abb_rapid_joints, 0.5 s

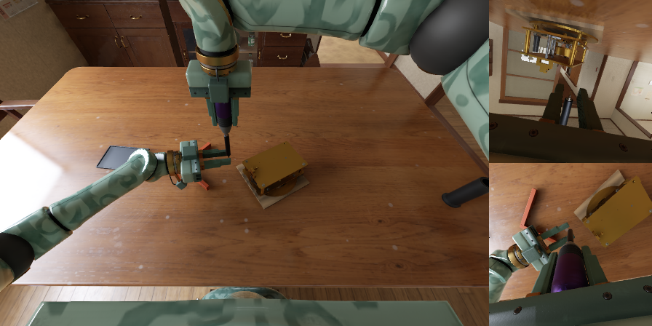R joints 114 3 -96 79 -109 105 -138, 491 44 241, 0 1 -100, 0 -100 -1, 34. L joints 37 41 -51 96 142 -41 102, 489 54 101, 22 -97 -12, 97 22 0, 22. Torso joints 270. Base. Head 0 55. Camera 167 0 534, 57 0 -82, 0 -100 0
T_ROB_R: MoveAbsJ [113.6,3.0,-96.2,79.4,-109.2,105.2,-137.8], vmax, fine, tool0;
T_ROB_R: g_MoveTo 34.0;
T_ROB_L: MoveAbsJ [37.1,40.6,-50.8,96.3,142.2,-41.5,101.5], vmax, fine, tool0;
T_ROB_L: g_MoveTo 21.6;
Set_torso [270.2];
Set_base [0.0,0.0,0.0];
Set_head [-0.1,55.0];

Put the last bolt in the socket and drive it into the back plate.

T_ROB_R: MoveAbsJ [114.1,3.2,-96.1,79.3,-108.9,105.6,-138.1], vmax, fine, tool0;
T_ROB_R: g_MoveTo 0.0;
T_ROB_L: MoveAbsJ [35.1,43.3,-48.5,97.3,145.0,-44.1,100.5], vmax, fine, tool0;
